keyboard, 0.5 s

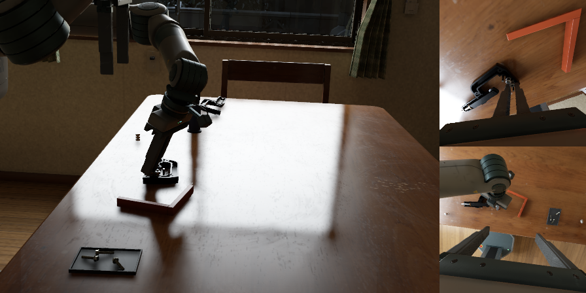R -210 182 1076, 0 100 0, -5 0 -100, 128. L -153 453 1182, -36 92 17, -43 0 -90, 13. Base. Camera 490, 1 31 95, 100 -4 0

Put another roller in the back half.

L> r3 w1 z15
